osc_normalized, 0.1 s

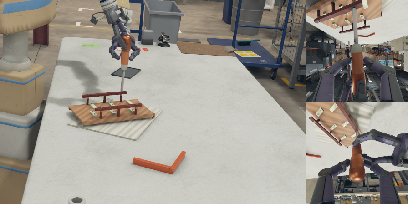R 485 -43 256, 44 8 -89, -13 99 2, 29, tips 0 -23 145, 0 22 146. L 483 -37 206, 36 -88 -31, 93 38 0, 32, tips 0 25 146, 0 -24 146. Base. Camera 1030 -1779 739, -22 91 -36, 96 27 9

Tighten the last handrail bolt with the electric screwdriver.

[0.000, 0.000, 0.000, 0.000, 0.000, 0.000, 0.78, 0.000, 0.000, 0.000, 0.000, 0.000, 0.000, 0.000, 0.000, 0.000, 0.000, 0.000, 0.000, 0.66, 0.000, -0.049, -0.010, 0.000, 0.067, -0.018, 0.000, 0.000, 0.000]
